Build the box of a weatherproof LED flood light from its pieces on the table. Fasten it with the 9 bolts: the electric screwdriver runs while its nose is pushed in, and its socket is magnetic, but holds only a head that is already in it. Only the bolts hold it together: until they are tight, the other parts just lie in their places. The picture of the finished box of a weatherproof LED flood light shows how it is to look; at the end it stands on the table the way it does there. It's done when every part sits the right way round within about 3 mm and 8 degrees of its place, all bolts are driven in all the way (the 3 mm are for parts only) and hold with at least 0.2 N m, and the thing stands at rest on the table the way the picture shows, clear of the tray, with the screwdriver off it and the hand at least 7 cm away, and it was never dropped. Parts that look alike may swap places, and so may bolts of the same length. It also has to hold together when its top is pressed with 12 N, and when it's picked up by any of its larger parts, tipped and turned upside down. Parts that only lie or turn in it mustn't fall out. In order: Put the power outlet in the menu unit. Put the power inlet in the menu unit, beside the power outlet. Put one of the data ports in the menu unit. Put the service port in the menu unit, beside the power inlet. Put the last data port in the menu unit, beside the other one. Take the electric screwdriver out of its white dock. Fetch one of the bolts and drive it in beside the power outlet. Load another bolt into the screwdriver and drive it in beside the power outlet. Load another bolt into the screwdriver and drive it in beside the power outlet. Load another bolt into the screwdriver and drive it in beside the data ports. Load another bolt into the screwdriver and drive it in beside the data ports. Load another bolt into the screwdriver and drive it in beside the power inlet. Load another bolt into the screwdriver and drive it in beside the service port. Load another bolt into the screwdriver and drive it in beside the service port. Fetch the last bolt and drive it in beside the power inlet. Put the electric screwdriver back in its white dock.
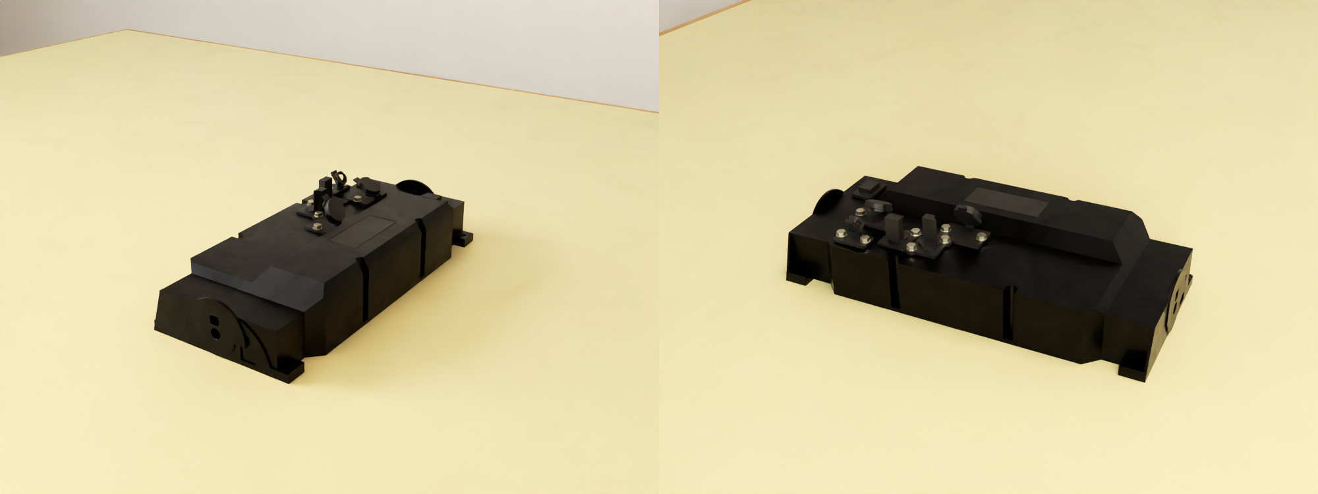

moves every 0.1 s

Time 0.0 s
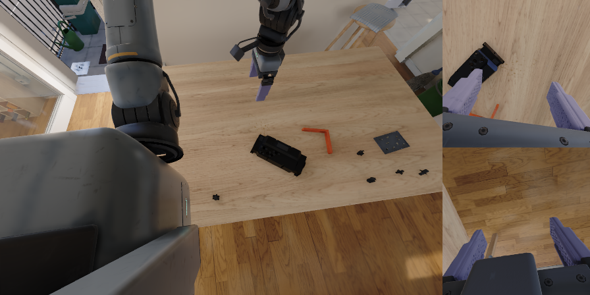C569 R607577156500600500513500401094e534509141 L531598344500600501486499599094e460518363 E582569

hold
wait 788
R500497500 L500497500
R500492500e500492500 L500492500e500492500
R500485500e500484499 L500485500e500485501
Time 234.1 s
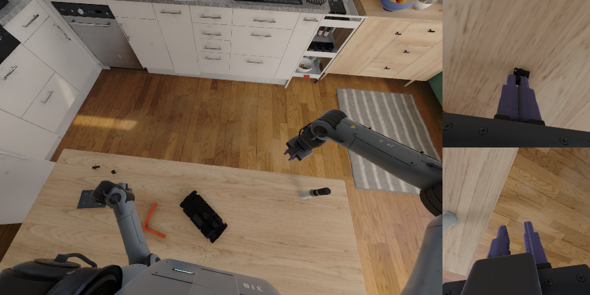C568 R586673312500600500451500587024e619570256 L379707267492600498475499597005e441647201 E510568

hold
hold
L500497500
L500494500
L500488500
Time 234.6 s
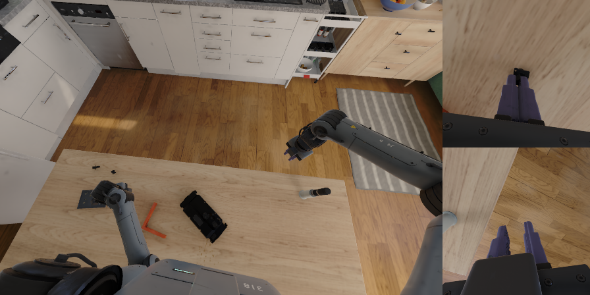C568 R586673312500600500451500587024e619570256 L379706267491600498475499597005e440647200 E510568

L500482500
L500480500
L499480500
L500484500
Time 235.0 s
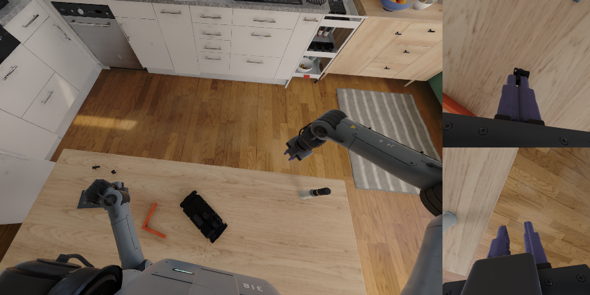C568 R586673312500600500451500587024e619570256 L379698267491600498475499597005e436646197 E510568

L500490500
L500496500
hold
hold
hold
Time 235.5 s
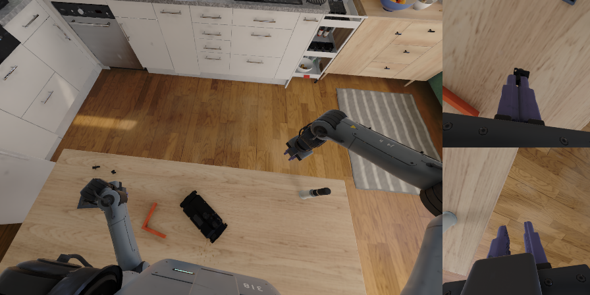C568 R586673312500600500451500587024e619571256 L379695266492600498475500597005e434646196 E510568

hold
hold
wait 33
L504499501500501500500
L509498503500502500500
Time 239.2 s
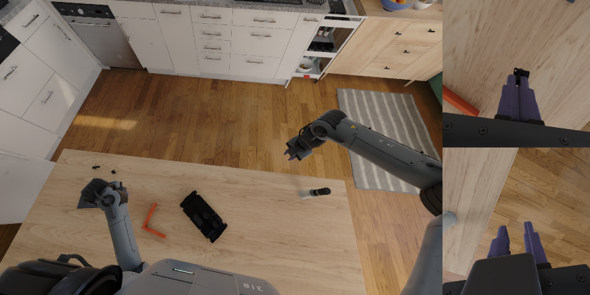C568 R586673312500600500451500587024e619571256 L380695267491600498476499597005e434646195 E510568

L516497506500504500500
L524495510500506499500
L532494511500507499500
L539493510500509499500
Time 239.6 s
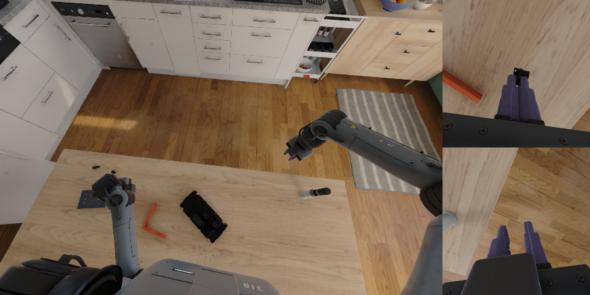C568 R586673312500600500451500587024e619571256 L390693271492600499483500599005e432644191 E510568

L544493508500511499500
L547493507501512499500
L548494504501512499500
L549496501500512499500
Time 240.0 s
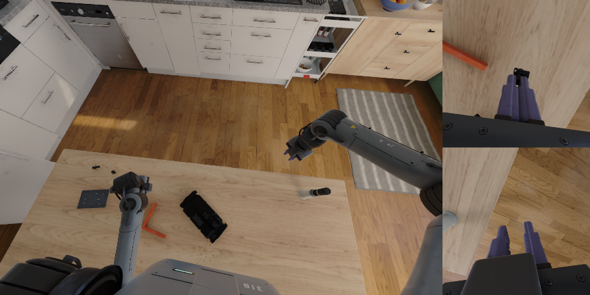C568 R586673312500600500451500587024e619570256 L413690273492600501503499600005e426641185 E510568

L547497499500512499500
L544497498500511499500
L542497496500511499500
L541497495500511499500e474496506
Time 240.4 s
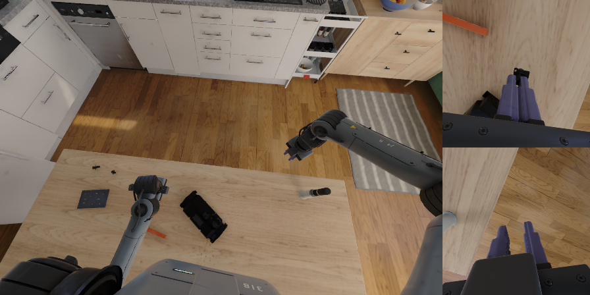C568 R586673312500600500451500587024e619571256 L432689271493600502520499598005e416638183 E510568

L543497493501511499500
L544498491501512500500
L546500488500512500500
L546501486500512499500
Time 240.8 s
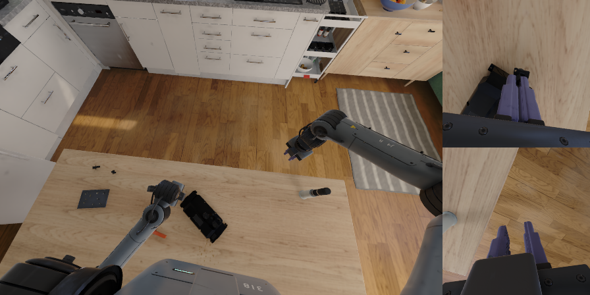C568 R586673312500600500451500587024e619571256 L452688266493600504537499593005e402637191 E510568

L544501484500512499500
L541501483500511499500
L539501481500511500500
L538501478500511500500
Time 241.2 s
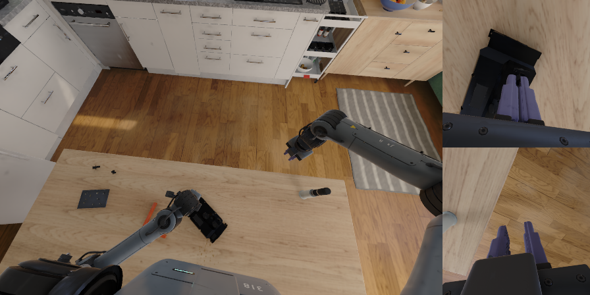C568 R586673312500600500451500587024e619571256 L469689258493600506553499585005e398638203 E510568

L537502476500511500500
L538504473500511499500
L535505473500511500500
L529504475500509500500
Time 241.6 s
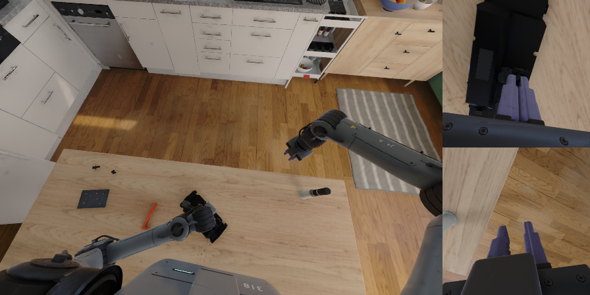C568 R586673312500600500451500587024e619571256 L484691246494600507566499575005e401641214 E510568

L520503481499506500500
L513502488499504500500
L506501494
L502501499
